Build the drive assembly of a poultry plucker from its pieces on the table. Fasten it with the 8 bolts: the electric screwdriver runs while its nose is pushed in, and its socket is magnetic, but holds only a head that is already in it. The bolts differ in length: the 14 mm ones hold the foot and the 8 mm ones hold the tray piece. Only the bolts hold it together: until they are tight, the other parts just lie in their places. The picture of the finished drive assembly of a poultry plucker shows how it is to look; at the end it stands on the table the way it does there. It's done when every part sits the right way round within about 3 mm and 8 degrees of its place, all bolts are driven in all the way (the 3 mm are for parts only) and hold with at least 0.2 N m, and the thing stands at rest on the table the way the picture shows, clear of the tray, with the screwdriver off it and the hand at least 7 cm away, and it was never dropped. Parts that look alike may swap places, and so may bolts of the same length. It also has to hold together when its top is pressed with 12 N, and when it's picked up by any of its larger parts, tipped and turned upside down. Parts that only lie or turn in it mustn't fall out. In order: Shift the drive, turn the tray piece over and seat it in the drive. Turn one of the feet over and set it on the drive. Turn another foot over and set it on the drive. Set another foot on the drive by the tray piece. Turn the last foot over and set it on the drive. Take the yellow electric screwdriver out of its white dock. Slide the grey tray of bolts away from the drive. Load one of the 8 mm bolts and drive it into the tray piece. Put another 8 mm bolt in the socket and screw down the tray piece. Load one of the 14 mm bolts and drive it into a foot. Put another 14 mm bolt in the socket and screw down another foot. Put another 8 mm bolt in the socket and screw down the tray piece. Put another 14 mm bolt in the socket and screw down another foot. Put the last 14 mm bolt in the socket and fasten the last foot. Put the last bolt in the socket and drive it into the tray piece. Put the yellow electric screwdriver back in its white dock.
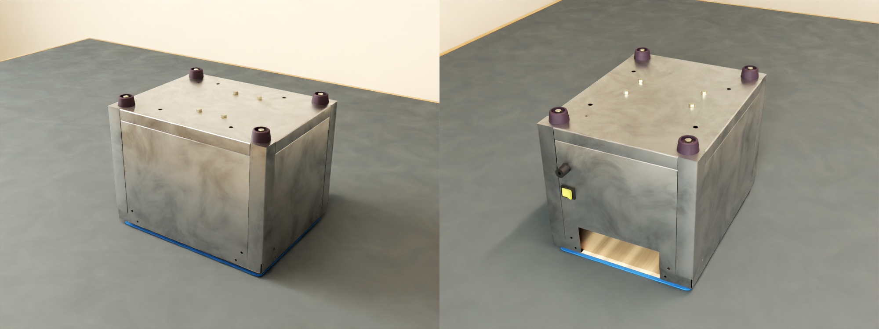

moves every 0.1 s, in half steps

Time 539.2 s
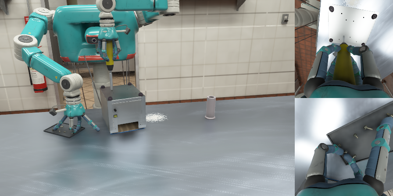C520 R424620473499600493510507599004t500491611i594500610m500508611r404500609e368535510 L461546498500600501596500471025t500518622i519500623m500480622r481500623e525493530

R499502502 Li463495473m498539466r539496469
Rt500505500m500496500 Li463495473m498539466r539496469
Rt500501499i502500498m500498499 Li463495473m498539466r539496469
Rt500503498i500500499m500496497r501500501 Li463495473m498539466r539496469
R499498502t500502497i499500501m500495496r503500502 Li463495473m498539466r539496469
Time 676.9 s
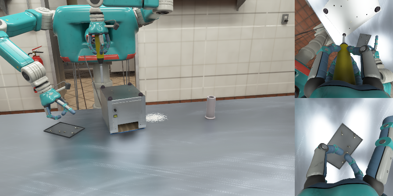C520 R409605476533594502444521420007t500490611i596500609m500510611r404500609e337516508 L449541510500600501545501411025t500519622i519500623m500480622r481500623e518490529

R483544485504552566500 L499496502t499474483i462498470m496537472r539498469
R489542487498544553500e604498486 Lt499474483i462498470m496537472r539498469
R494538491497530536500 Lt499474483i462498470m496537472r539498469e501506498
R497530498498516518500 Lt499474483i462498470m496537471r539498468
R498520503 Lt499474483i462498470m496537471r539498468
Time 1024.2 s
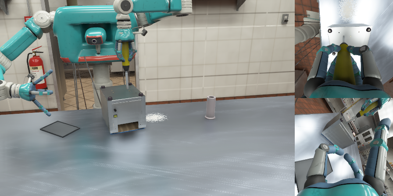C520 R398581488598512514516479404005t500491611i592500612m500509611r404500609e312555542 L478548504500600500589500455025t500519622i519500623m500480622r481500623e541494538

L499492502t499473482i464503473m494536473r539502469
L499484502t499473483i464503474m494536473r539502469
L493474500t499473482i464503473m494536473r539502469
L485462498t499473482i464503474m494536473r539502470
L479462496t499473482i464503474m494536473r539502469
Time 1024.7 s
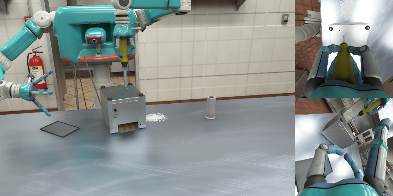C520 R398581488598512514516479404005t500491611i592500612m500509611r404500609e312555542 L475543503500600501589500455025t500519622i519500623m500480622r481500623e539492538

L479474496t499473482i464503474m494536473r539502469
L485484498t499473482i464503474m494536473r539502469
Lt499473482i464503474m494536473r539502469
Lt499473482i464503474m494536473r539502469
Lt499473482i464503474m494536473r539502469
Lt499473482i464503474m494536473r539502469
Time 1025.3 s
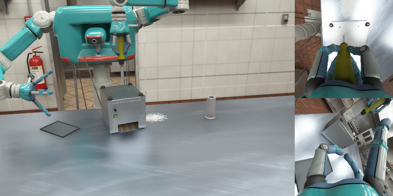C520 R398581488598512514516479404005t500491611i592500612m500509611r404500609e312555542 L473541503500600501589501455025t500519622i519500623m500480622r481500623e537490536

Lt499473482i464503474m494536473r539502469
Lt499473482i464503474m494536473r539502469
Lt499473482i464503474m494536473r539502469
Lt499473482i464503474m494536473r539502469
Lt499473482i464503474m494536473r539502469
Lt499473482i464503474m494536473r539502469
Lt499473482i464503474m494536473r539502469
Lt499473482i464503474m494536473r539502469
Lt499473482i464503474m494536473r539502469
Lt499473482i464503474m494536473r539502469
Lt499473482i464503474m494536473r539502469
Lt499473482i464503474m494536473r539502469
Lt499473482i464503474m494536473r539502469
Lt499473482i464503474m494536473r539502469
Lt499473482i464503474m494536473r539502469
Lt499473482i464503474m494536473r539502469
Lt499473482i464503474m494536473r539502469
Lt499473482i464503474m494536473r539502469
Lt499473482i464503474m494536473r539502469
Lt499473482i464503474m494536473r539502469
Lt499473482i464503474m494536473r539502469
Lt499473482i464503474m494536473r539502469
Lt499473482i464503474m494536473r539502469
Lt499473482i464503474m494536473r539502469
Lt499473482i464503474m494536473r539502469
Lt499473482i464503474m494536473r539502469
Lt499473482i464503474m494536473r539502469
Lt499473482i464503474m494536473r539502469
Lt499473482i464503474m494536473r539502469
Lt499473482i464503474m494536473r539502469
Lt499473482i464503474m494536473r539502469
Lt499473482i464503474m494536473r539502469
Lt499473482i464503474m494536473r539502469
Lt499473482i464503474m494536473r539502469
Lt499473482i464503474m494536473r539502469
Lt499473482i464503474m494536473r539502469
Lt499473482i464503474m494536473r539502469
Lt499473482i464503474m494536473r539502469
Lt499473482i464503474m494536473r539502469
Lt499473482i464503474m494536473r539502469
Lt499473482i464503474m494536473r539502469
Lt499473482i464503474m494536473r539502469
Lt499473482i464503474m494536473r539502469
Lt499473482i464503474m494536473r539502469
Lt499473482i464503474m494536473r539502469
Lt499473482i464503474m494536473r539502469
Lt499473482i464503474m494536473r539502469
Lt499473482i464503474m494536473r539502469
Lt499473482i464503474m494536473r539502469
L508494502t499473482i464503474m494536473r539502469
L524494503t499473482i464503474m494536473r539502469
L550494502t499473482i464503474m494536473r539502469
L575494504t499473482i464503474m494536473r539502469
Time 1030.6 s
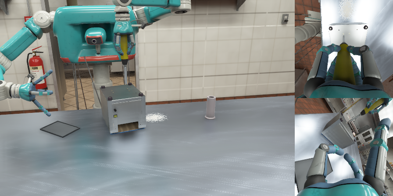C520 R398581488598512514516479404005t500491611i592500612m500509611r404500609e312555542 L477541503500600501589501455025t500519622i519500623m500480622r481500623e541490539

L591494504t499473482i464503474m494536473r539502469
L597494506t499473482i464503474m494536473r539502469
L599494507t499473482i464503474m494536473r539502469
L601494508t499473482i464503474m494536473r539502469
L602494506t499473482i464503474m494536473r539502469
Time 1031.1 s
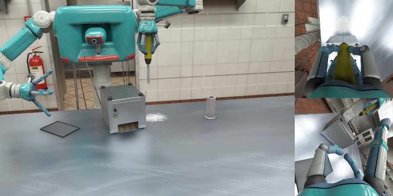C520 R398581488598512514516479404005t500491611i592500612m500509611r404500609e312555542 L505541503499600501589501455025t500519622i519500623m500480622r481500623e557491553

L603494504t499473482i464503474m494536473r539502469
L603496504t499473482i464503474m494536473r539502469
L601496508t499473482i464503474m494536473r539502469
L601494508t499473482i464503474m494536473r539502469
L599492507t499473482i464503474m494536473r539502469
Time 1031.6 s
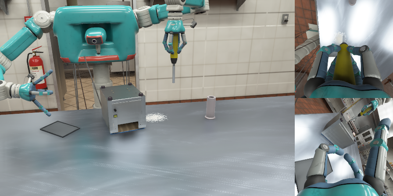C520 R398581488598512514516479404005t500491611i592500612m500509611r404500609e312555542 L530541504499600501589501455025t500519622i519500623m500480622r481500623e567491568

L597494506t499473482i464503474m494536473r539502469
L597496506t499473482i464503474m494536473r539502469
L596502505t499473482i464503474m494536473r539502469
L588508505t499473482i464503474m494536473r539502469
L572518504t499473482i464503474m494536473r539502469
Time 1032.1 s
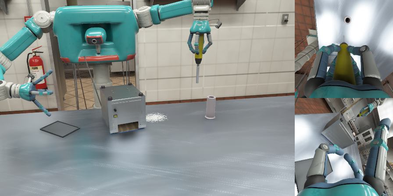C520 R398581488598512514516479404005t500491611i592500612m500509611r404500609e312555542 L559542505499600500589501455025t500519622i519500623m500480622r481500623e570492576

L557528502t499473482i464503474m494536473r539502469
L547536503t499473482i464503474m494536473r539502469
L540538503t499473482i464503474m494536473r540502469
L532530505t499473482i464503474m494536473r539502469
L518518504t499473482i464503474m494536473r539502469
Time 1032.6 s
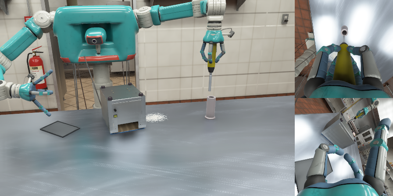C520 R398581488598512514516479404005t500491611i592500612m500509611r404500609e312555543 L572552505499600500589501455025t500519622i519500623m500480622r481500623e572496577

L510508504t499473482i464503474m494536473r539502469
Lt499473482i464503474m494536473r540502469
Lt499473482i464503474m494536473r540502469
Lt499473482i464503474m494536473r539502469
Lt499473482i464503474m494536473r539502469
Lt499473482i464503474m494536473r539502469
Lt499473482i464503474m494536473r539502469
Lt499473482i464503474m494536473r539502469
Lt499473482i464503474m494536473r539502469
Lt499473482i464503474m494536473r539502469
Lt499473482i464503474m494536473r539502469
Lt499473482i464503474m494536473r539502469
Lt499473482i464503474m494536473r539502469
Lt499473482i464503474m494536473r539502469
Lt499473482i464503474m494536473r539502469
Lt499473482i464503474m494536473r539502469
Lt499473482i464503474m494536473r539502469
Lt499473482i464503474m494536473r539502469
Lt499473482i464503474m494536473r539502469
Lt499473482i464503474m494536473r539502469
Lt499473482i464503474m494536473r539502469
Lt499473482i464503474m494536473r539502469
Lt499473482i464503474m494536473r539502469
Lt499473482i464503474m494536473r539502469
Lt499473482i464503474m494536473r539502469
Lt499473482i464503474m494536473r539502469
Lt499473482i464503474m494536473r539502469
Lt499473482i464503474m494536473r539502469
Lt499473482i464503474m494536473r539502469
Lt499473482i464503474m494536473r539502469
Lt499473482i464503474m494536473r539502469
Lt499473482i464503474m494536473r539502469
Lt499473482i464503474m494536473r539502469
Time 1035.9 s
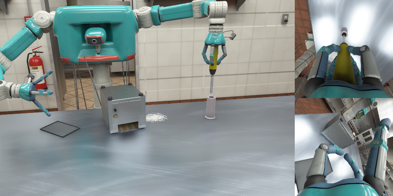C520 R398581488598512514516479404005t500491611i592500612m500509611r404500609e312555542 L573554505500600500589500455025t500519622i519500623m500480622r481500623e572497577

Lt499473482i464503474m494536473r539502469
Lt499473482i464503474m494536473r539502469
Lt499473482i464503474m494536473r539502469
Lt499473482i464503474m494536473r539502469
Lt499473482i464503474m494536473r539502469
Lt499473482i464503474m494536473r539502469
Lt499473482i464503474m494536473r539502469
Lt499473482i464503474m494536473r539502469
Lt499473482i464503474m494536473r539502469
Lt499473482i464503474m494536473r539502469
Lt499473482i464503474m494536473r539502469
Lt499473482i464503474m494536473r539502469
Lt499473482i464503474m494536473r539502469
Lt499473482i464503474m494536473r539502469
L502498501t499473482i464503474m494536473r539502469
L502502501t499473482i464503474m494536473r539502469
L502508501t499473482i464503474m494536473r539502469
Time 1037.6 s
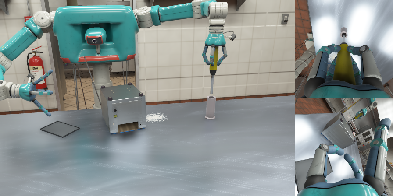C520 R398581488598512514516479404005t500491611i592500612m500509611r404500609e312555542 L573555505500600500589500455025t500519622i519500623m500480622r481500623e572497577

L502516501t499473482i464503474m494536473r539502469
L501534503t499473482i464503474m494536473r539502469
L500550504t499473482i464503474m494536473r539502469
L498562503t499473482i464503474m494536473r539502469e500518496
L497564501t499473482i464503474m494536473r539502469
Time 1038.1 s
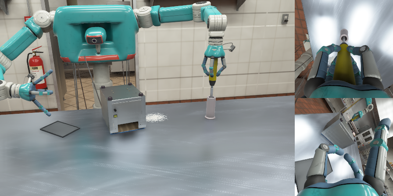C520 R398581488598512514516479404005t500491611i592500612m500509611r404500609e312555543 L574567505500600501589500455025t500519622i519500623m500480622r481500623e572501576

L498560499t499473482i464503474m494536473r539502469
L500554500t499473482i464503474m494536473r539502469
L499536502t499473482i464503474m494536473r539502469
L500524504t499473482i464503474m494536473r539502469
L500514504t499473482i464503474m494536473r539502469
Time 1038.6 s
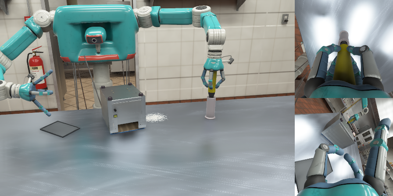C520 R398581488598512514516479404005t500491611i592500612m500509611r404500609e313555543 L574581505500600500589500455025t500519622i519500623m500480622r481500623e571507574

L501510503t499473482i464503474m494536473r539502469
L500506500t499473482i464503474m494536473r539502469
L500502500t499473482i464503474m494536473r539502469
Lt499473482i464503474m495536473r540502468
Lt499473482i464503474m495536473r540502468
Lt499473482i464503474m495536473r540502468
Lt499473482i464503474m495536473r539502469
Lt499473482i464503474m495536473r539502469
Lt499473482i464503474m495536473r539502469
Lt499473482i464503474m495536473r539502468
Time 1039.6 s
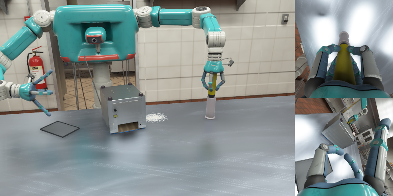C520 R398581488598512514516479404005t500491611i592500612m500509611r404500609e313555543 L574583505500600500589500455025t500519622i519500623m500480622r481500623e571508574

L499498502t499480488i473502483m496528482r531502480
Lt500494497i491501496m498509496r510501496
Lt500501500i501500500m500499500r499500500
Lt500502500i502500500m500498500r498500500
Lt500503500i503500500m500497500r497500500
Lt500504500i504500500m500496500r496500500
Lt500514500i515500499m500487500r486500499
Lt500515500i516500499m500486500r485500499
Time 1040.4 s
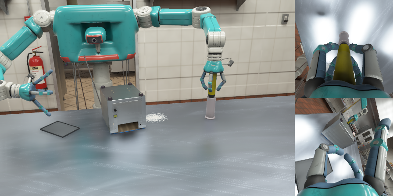C520 R398581488598512514516479404005t500491611i592500612m500509611r404500609e313555543 L574583505500600500589500455045t500529623i529500623m500471623r472500623e571508574

Li512500500r488500500
Lt500505500m500494500
hold
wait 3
L502494501
L502482501
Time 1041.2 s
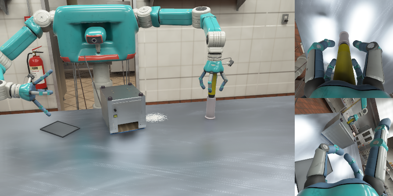C520 R398581488598512514516479404005t500491611i592500612m500509611r404500609e313555543 L574583505500600501589500455061t500537623i537500623m500463623r463500623e571508574

L500466500
L497444501
L497426501
L500416500
L500416500
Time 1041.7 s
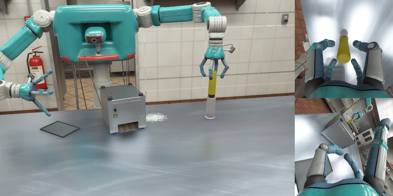C520 R398581488598512514516479404005t500491611i592500612m500509611r404500609e313555543 L574566505500600500589500455061t500538623i537500623m500463623r463500623e572502576

L500420500
L500428500
L499448502
L501464503
L501480503
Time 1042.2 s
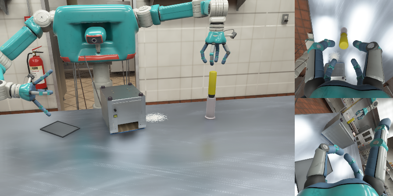C520 R398581488598512514516479404005t500491611i592500612m500509611r404500609e313555543 L574552505500600500589500455061t500538623i537500623m500463623r463500623e572496577

hold
hold
hold
hold
hold
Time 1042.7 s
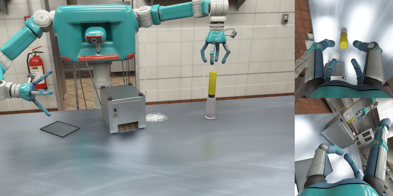C520 R398581488598512514516479404005t500491611i592500612m500509611r404500609e313555543 L574552505500600500589500455061t500538623i537500623m500463623r463500623e572496577

hold
hold
hold
hold
hold
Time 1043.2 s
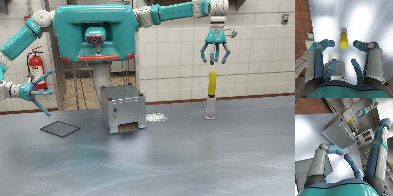C520 R398581488598512514516479404005t500491611i592500612m500509611r404500609e313555543 L574552505500600500589500455061t500538623i537500623m500463623r463500623e572496577

done
